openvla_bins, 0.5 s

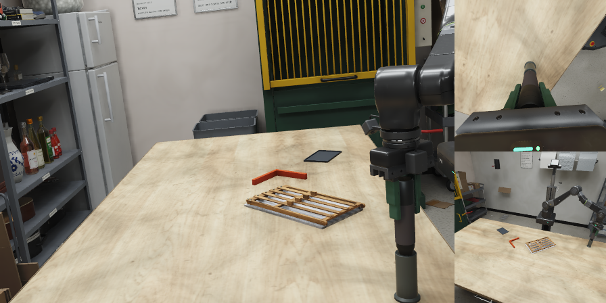R 324 106 1005, 12 97 21, 88 -20 43, 36. Base. Camera 1312, -11 -97 -24

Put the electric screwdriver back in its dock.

129 129 128 129 128 127 139 128 128 128
